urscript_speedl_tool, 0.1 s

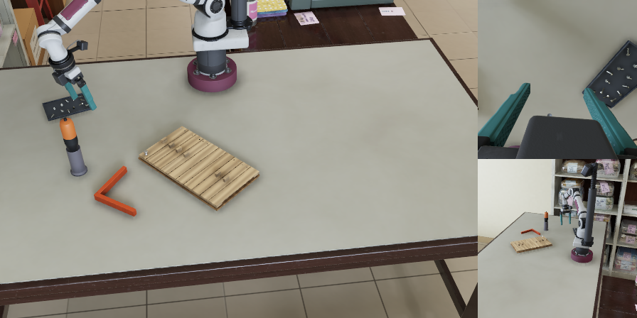R -476 1025 1387, 16 98 13, -76 4 65, 80. Camera 1130, 0 67 74, 100 1 0

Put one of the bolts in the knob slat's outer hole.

speedl(in_tool([-0.003, 0.218, 0.020, 0.11, -0.06, 0.66]), a=5)
rq_move(0)
